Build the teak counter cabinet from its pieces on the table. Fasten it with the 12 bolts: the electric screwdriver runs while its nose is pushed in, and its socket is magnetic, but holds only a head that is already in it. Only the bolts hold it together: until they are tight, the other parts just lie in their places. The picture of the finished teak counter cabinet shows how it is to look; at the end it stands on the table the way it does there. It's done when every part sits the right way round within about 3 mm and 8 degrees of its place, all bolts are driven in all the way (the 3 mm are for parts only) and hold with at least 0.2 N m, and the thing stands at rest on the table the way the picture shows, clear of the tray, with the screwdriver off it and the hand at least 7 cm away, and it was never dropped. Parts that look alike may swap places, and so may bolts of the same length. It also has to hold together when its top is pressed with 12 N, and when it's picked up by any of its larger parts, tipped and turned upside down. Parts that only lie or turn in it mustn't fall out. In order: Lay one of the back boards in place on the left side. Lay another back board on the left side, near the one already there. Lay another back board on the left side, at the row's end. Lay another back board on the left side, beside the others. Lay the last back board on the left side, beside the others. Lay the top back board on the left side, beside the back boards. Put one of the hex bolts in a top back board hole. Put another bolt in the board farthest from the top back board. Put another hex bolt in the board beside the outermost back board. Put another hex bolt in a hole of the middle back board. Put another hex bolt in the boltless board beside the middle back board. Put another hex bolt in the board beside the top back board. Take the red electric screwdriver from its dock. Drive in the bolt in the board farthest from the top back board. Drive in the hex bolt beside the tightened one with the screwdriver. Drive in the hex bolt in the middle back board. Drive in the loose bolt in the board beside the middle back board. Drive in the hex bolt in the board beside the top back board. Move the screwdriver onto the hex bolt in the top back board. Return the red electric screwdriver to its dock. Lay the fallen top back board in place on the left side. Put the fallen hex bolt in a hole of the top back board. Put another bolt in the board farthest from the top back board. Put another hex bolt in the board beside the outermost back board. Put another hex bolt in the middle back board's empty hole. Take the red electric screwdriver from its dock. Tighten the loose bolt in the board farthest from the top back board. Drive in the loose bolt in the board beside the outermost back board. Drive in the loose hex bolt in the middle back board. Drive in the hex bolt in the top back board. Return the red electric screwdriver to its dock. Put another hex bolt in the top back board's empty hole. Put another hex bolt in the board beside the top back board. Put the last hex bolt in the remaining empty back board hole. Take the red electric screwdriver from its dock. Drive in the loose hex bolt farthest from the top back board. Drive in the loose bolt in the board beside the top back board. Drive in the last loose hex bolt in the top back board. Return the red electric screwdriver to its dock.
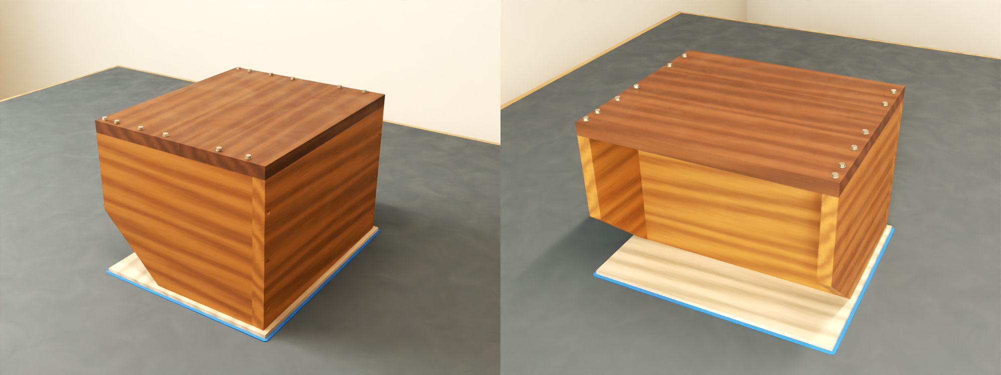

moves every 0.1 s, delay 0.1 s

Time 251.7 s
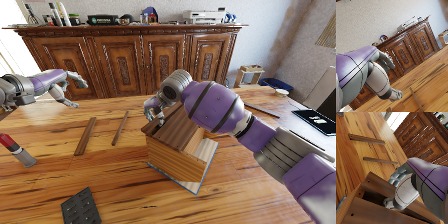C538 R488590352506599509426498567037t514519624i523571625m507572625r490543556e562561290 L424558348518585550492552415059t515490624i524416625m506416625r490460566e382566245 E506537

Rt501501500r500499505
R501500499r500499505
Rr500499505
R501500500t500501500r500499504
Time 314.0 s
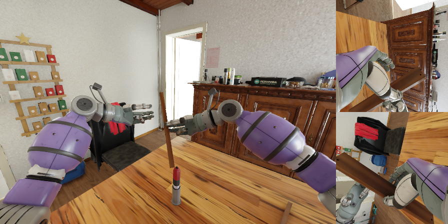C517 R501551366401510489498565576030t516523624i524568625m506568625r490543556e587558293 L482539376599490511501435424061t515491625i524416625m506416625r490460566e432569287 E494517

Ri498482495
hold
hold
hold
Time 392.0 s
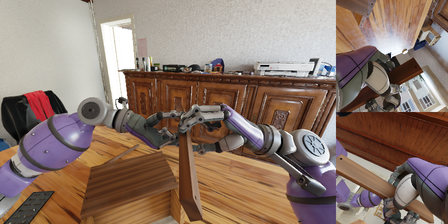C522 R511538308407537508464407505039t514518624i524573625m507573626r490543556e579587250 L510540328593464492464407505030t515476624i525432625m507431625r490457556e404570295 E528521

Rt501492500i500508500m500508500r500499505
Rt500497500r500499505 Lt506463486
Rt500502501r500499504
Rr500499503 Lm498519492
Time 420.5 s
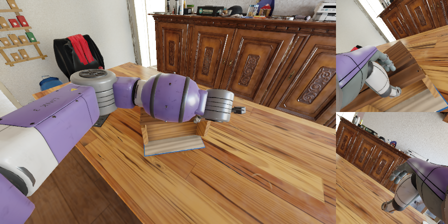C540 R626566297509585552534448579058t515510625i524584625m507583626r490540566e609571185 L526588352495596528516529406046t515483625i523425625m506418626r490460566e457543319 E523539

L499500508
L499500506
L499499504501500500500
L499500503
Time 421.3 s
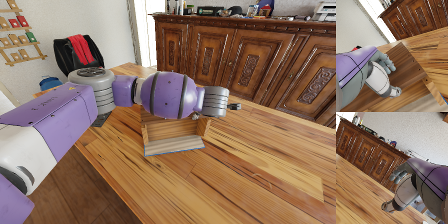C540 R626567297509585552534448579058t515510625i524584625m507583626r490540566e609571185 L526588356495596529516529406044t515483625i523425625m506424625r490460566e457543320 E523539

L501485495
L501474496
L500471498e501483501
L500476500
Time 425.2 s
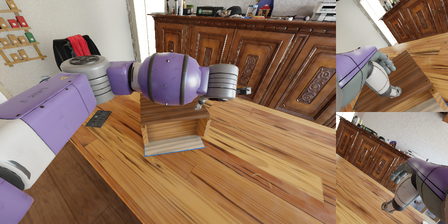C540 R626567297509585552534448579058t515510625i524584625m507583626r490540566e610571185 L526574354495596529516530406043t515482625i523425625m506424625r490460566e457536320 E523539

B503512493
B503514491
B504517489
L500500500 B505519488
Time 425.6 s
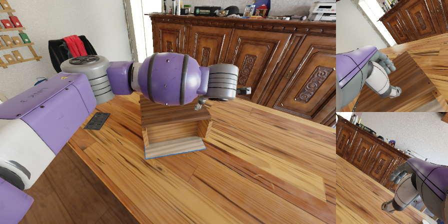C540 R626567297509585552534448579058t515510625i524584625m507583626r490540566e610571185 L526574354495596529516529406043t515482625i523425625m506424625r490460566e457536319 E523539

B506522486
B507524484
B508526483
B508529482
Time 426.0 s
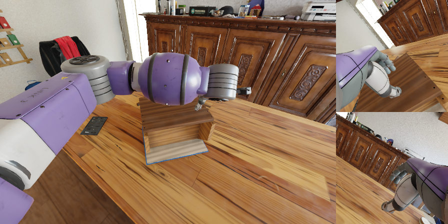C540 R626567297509585552534448579058t515510625i524584625m507583626r490540566e611571185 L526574354495596529516530406043t515482625i523425625m506424625r490460566e457536319 E523539

B508530481
B509532479
B509534478
B509535478
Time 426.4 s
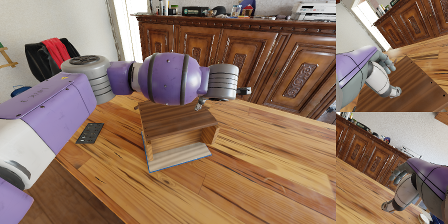C540 R626567297509585552534448579058t515510625i524584625m507583626r490540566e611571185 L526574354495596529516529406043t515482625i523425625m506424625r490460566e458536319 E523539

B510536477
B511537476
B511538475
B511538476
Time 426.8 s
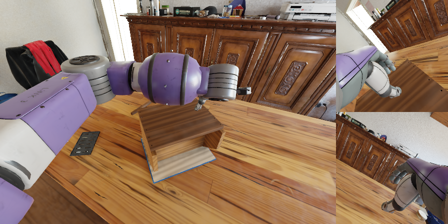C540 R626567297509585552534448579058t515510625i524584625m507583626r490540566e611571185 L526574354495596529516529406043t515482625i523425625m506424625r490460566e458536318 E523539

B511539475
B511540475
B511539475
B511538476
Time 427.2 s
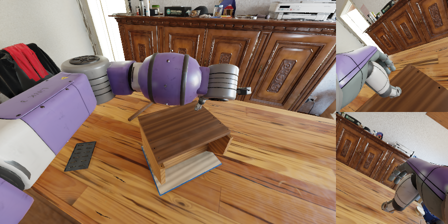C540 R626567297509585552534448579058t515510625i524584625m507583626r490540566e612571184 L526574354495596529516529406043t515482625i523425625m506424625r490460566e458536318 E523539

B510538476
B510537476
B510537476
B510536477
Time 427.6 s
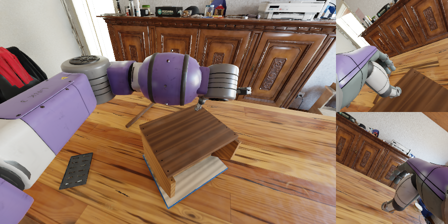C540 R626567297509585552534448579058t515510625i524584625m507583626r490540566e611571185 L526574354495596529516529406043t515482625i523425625m506424625r490460566e458536318 E523539

B510535477
B510533478
B509531480
B508530481
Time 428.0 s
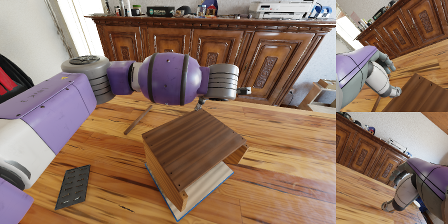C540 R626567297509585552534448579058t515510625i524584625m507583626r490540566e611571185 L526574354495596529516529406043t515482625i523425625m506424625r490460566e458536318 E523539

B507527483
B507526484
B506524485
B506521486
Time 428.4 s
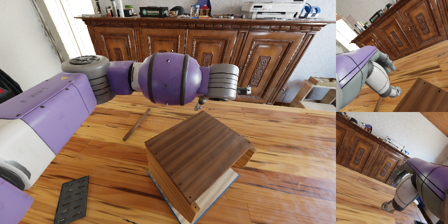C540 R626567297509585552534448579058t515510625i524584625m507583626r490540566e611571185 L526574354495596529516529406043t515482625i523425625m506424625r490460566e457536319 E523539

B505519487
B504516490
B504514492
B503511493
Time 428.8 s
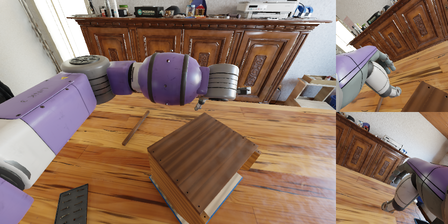C540 R626567297509585552534448579058t515510625i524584625m507583626r490540566e610571185 L526574354495596529516529406043t515482625i523425625m506424625r490460566e457536319 E523539

B502508494
B501505496
hold
hold
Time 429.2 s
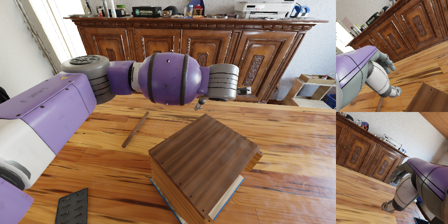C540 R626567297509585552534448579058t515510625i524584625m507583626r490540566e610571185 L526574354495596529516529406043t515482625i523425625m506424625r490460566e457536320 E523539

hold
hold
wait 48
L499501501t500498500i500501500m500502500
L494504504499500500500t500495499i500502500m500503499
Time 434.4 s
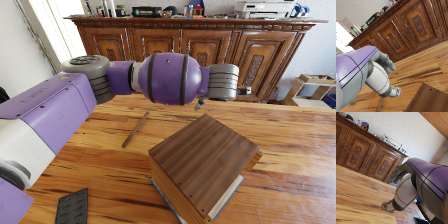C540 R626567297509585552534448579058t515510625i524584625m507583626r490540566e609571185 L526574354495596529516529406043t515482625i523425625m506424625r490460566e457536320 E523539

L488508509498500500500t501486497i500507499m500507498r500500497
L480513515497501499500t502479495i499511498m500510497
L473518521496501499500t500504501i500499501m500499501r500500501
L468522524496500499500t499511502i501495501m500495502e470507497
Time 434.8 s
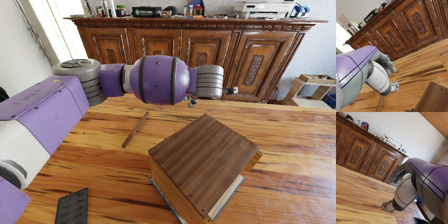C540 R626567297509585552534448579058t515510625i524584625m507583626r490540566e609571185 L520579359496597526516526405018t516466621i523433624m506433623r490460564e451537320 E523539

L466524526497498500500
L466525527499496501500
L467525526500495501500i500499500
L466525526501493501500e486508496
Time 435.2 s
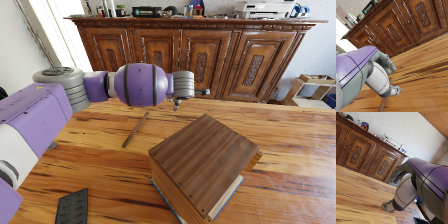C540 R626567297509585552534448579058t515510625i524584625m507583626r490540566e609571185 L505590371495597522519523405039t515480624i524427625m506426625r490460566e440541318 E523539

L468524525503492502500
L469525524505490503500
L468527524506488503500
L467528525508486503500e506514499
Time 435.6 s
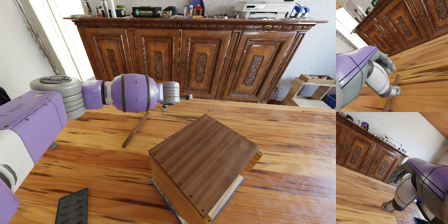C540 R626567297509585552534448579058t515510625i524584625m507583626r490540566e609571185 L490601382488596525532528409039t515480624i524426625m506426625r490460566e436546317 E523539

L469528524509484504500
L470529524510483505500
L470529525512481505500
L472527523512481505500
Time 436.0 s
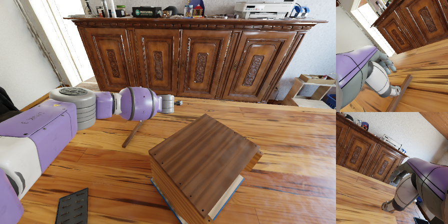C540 R626567297509585552534448579058t515510625i524584625m507583626r490540566e609571185 L476614394475591533550541424039t515480624i524426625m506426625r490460566e441554316 E523539

L476525520511483504500
L482519515509486503500
L488512510507490503500
L495505505
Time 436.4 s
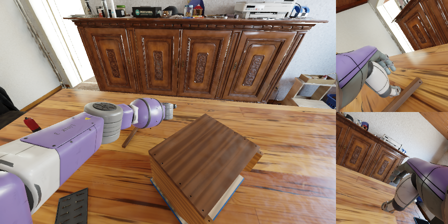C540 R626567297509585552534448579058t515510625i524584625m507583626r490540566e609571185 L465623402462584538563553444039t515480624i524426625m506426625r490460566e457564314 E523539

hold
L501500500501500500500
hold
hold
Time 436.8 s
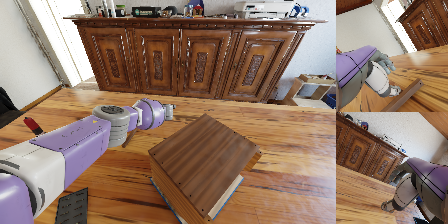C540 R626567297509585552534448579058t515510625i524584625m507583626r490540566e609571185 L465624402460583539564555447039t515480624i524426625m506426625r490460566e462566313 E523539

hold
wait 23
L500497500
L499492500
L499484500
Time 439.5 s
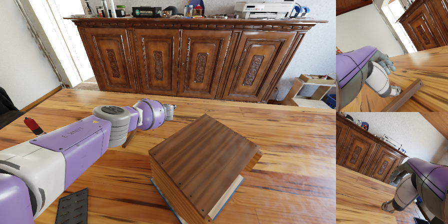C540 R626567297509585552534448579058t515510625i524584625m507583626r490540566e609571185 L465624402460583539564556447039t515480624i524426625m506426625r490460566e461566313 E523539

L500476500e484483508
L500470500
L500468499
L500466500
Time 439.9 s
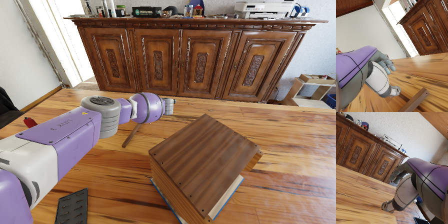C540 R626567297509585552534448579058t515510625i524584625m507583626r490540566e609571185 L464614402460583539564556447039t515480624i524426625m506426625r490460566e455559316 E523539

L500466500
L500465501
L500466501e491480504
L500468500
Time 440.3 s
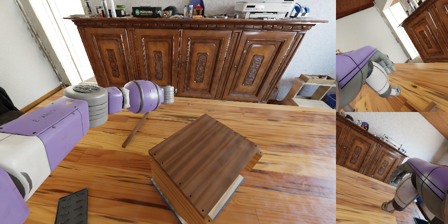C540 R626567297509585552534448579058t515510625i524584625m507583626r490540566e609571185 L465598402460583539564556447039t515480624i524426625m506426625r490460566e449552318 E523539

L500470499
L500476500
L500485501
L500492501
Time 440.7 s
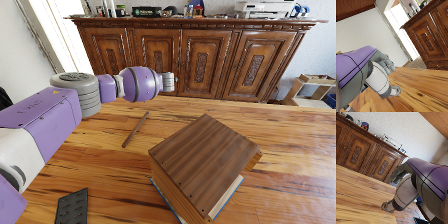C540 R626566297509585552534448579058t515510625i524584625m507583626r490540566e610571185 L465585402460583539564556447039t515480624i524426625m506426625r490460566e445545319 E523539

hold
hold
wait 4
L501503499498501500500
L502507497495504500500
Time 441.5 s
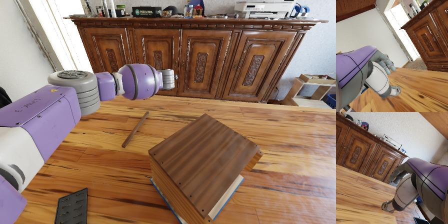C540 R626566297509585552534448579058t515510625i524584625m507583626r490540566e610571185 L464583402460583539564556447039t515480624i524426625m506426625r490460566e445544319 E523539

L504512495492507499500
L506516493489510499500e488509497
L508519491487514499500e484514495
L509519489485517500500e480515493
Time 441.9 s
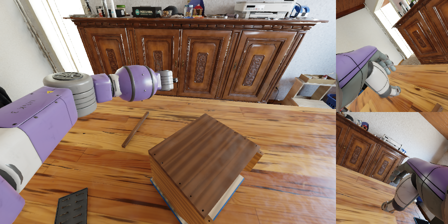C540 R626566297509585552534448579058t515510625i524584625m507583626r490540566e610571185 L467588400464587533558549435039t515480624i524426625m506426625r490460566e442545318 E523539

L510515487485520500500e478514492
L509511485486524501500e473514489
L505503485489526501500e469514487
L499500485491526499500e466514484
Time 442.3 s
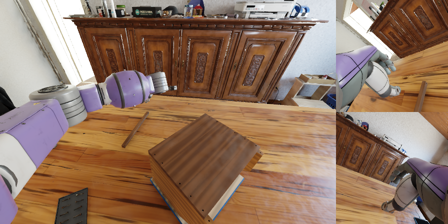C540 R626567297509585552534448579058t515510625i524584625m507583626r490540566e609571185 L471595394472593523534532412039t515480624i524426625m506426625r490460566e432552315 E523539

L491498486493521496500e464513481
L481497487495514491500e463510478
L472497488496508487500e461508474
L467491490498504485500e462503472
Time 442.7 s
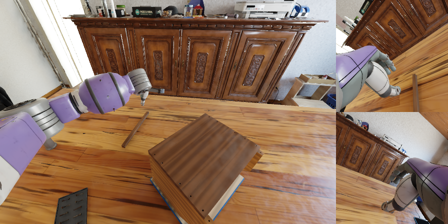C540 R626567297509585552534448579058t515510625i524584625m507583626r490540566e609571185 L468595387485597520505521402039t515480624i524426625m506426625r490460566e417557306 E523539

L466485490500503486500e463498472
L469475490502504488500e465491472
L472466490505505489500e468486473
L478459490507506491500e472481474
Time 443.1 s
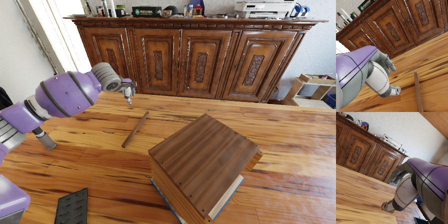C540 R626566297509585552534448579058t515510625i524584625m507583626r490540566e610571185 L454588383506598520503520402039t515480624i524426625m506426625r490460566e400556294 E523539

L485454489508508494500e476478477
L494451489509509496500e480474481
L501451488509510497500e484473484
L508452487509511498500e488472487
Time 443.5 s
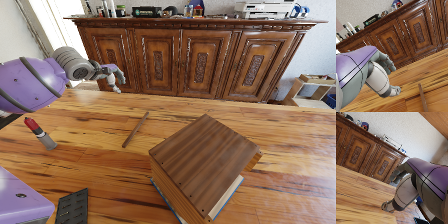C540 R626567297509585552534448579058t515510625i524584625m507583626r490540566e609571185 L448569379518593531495532406039t515480624i524426625m506426625r490460566e390547284 E523539

L515456486509511499500
L520461485508511499500e495475493
Re500500500 L522465485507511500500
L521473487506510500500e499480498
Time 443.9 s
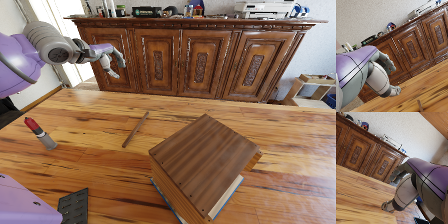C540 R626568297509585552534448579058t515510625i524584625m507583626r490540566e609571185 L454550373526588540480545413039t515480624i524426625m506426625r490460566e386536280 E523539

L520480488504509500500e501486500
L517481490504508500500
L513488492502506500500
L508492495501503500500e501495501
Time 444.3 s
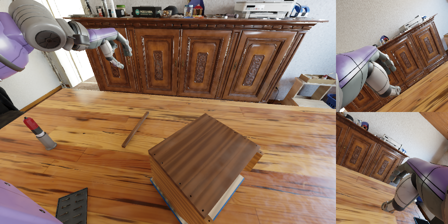C540 R626566296509585552534448579058t515510625i524584625m507583626r490540566e610571185 L463538367531585542468551420039t515480624i524426625m506426625r490460566e386527279 E523539

hold
hold
hold
L500500500
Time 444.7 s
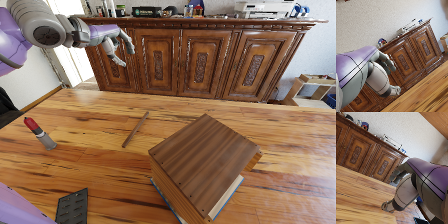C540 R626567297509585552534448579058t515510625i524584625m507583626r490540566e610571185 L465537366532585542466552421039t515480624i524426625m506426625r490460566e386526279 E523539

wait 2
L500502500
L500504500
L500510500
L500519500
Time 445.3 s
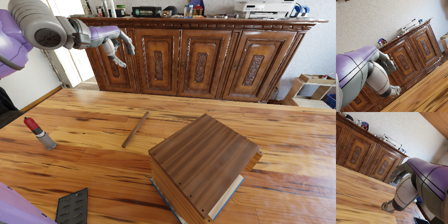C540 R626567297509585552534448579058t515510625i524584625m507583626r490540566e609571185 L465538366532585542466552421039t515480624i524426625m506426625r490460566e386527279 E523539

L500527501
L500531501
L500533500
L500532500
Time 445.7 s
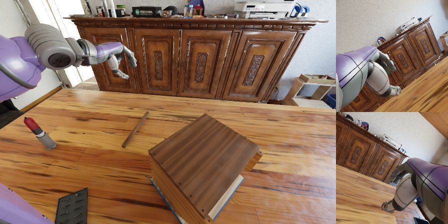C540 R626567297509585552534448579058t515510625i524584625m507583626r490540566e609571185 L465550366532585542466552421039t515480624i524426625m506426625r490460566e385536279 E523539

L500530500
L500528500
L500524499
L500518499
